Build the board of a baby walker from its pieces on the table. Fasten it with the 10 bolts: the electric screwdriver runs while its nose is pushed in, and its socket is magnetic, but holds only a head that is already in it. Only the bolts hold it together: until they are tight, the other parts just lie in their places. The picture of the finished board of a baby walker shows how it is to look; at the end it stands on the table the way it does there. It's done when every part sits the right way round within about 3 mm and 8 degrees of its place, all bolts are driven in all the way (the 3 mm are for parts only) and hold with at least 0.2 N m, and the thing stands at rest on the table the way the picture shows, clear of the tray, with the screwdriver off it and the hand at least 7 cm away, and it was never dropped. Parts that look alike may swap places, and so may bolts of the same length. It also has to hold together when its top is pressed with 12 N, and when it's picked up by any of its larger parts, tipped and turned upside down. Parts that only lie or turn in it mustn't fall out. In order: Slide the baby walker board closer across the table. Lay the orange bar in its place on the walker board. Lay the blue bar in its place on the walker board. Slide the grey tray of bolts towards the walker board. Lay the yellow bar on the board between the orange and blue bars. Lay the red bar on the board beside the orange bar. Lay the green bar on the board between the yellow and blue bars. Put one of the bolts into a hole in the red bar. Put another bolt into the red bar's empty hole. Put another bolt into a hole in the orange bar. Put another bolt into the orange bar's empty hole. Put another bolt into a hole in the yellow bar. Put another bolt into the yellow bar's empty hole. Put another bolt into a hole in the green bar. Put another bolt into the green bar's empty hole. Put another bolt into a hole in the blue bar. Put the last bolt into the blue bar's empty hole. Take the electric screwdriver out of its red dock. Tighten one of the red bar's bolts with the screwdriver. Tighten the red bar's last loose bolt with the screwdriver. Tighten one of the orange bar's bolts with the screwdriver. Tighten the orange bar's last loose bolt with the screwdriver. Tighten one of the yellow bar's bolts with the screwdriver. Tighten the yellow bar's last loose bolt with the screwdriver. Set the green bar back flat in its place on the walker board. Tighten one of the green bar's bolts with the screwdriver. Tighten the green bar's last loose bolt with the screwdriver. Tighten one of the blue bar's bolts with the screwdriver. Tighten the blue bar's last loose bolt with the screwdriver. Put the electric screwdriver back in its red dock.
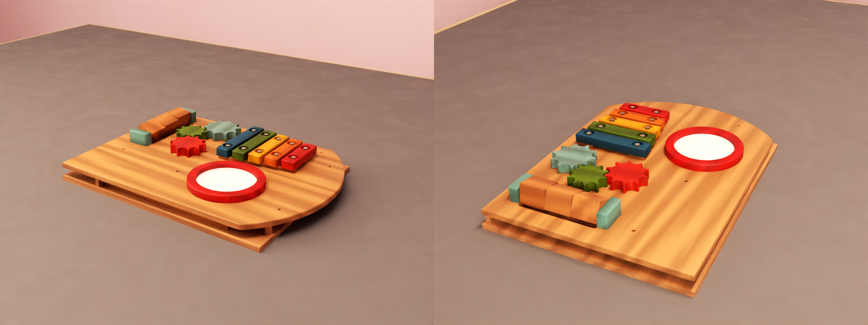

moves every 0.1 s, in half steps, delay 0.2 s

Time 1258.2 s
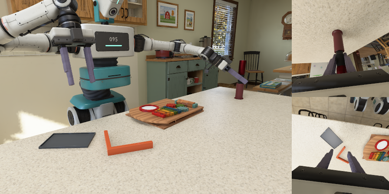C514 R446525402518596480577499564060e365490412 L639546508576560474533499594029e557495593

hold
hold
hold
L497498503
L490492505
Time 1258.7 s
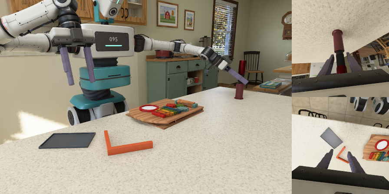C514 R446525402518596480577499564060e365490412 L639546508576560474533499594052e557495593

L479482508500500500503
L467470511
L456462514500500500506
L450458520
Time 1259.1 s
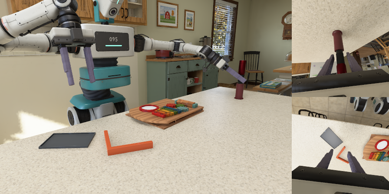C514 R446525402518596480577499564060e365490412 L633541510576560474533499594052e556493597

L453460520500500500503
L461470514
L472480508
L483488504
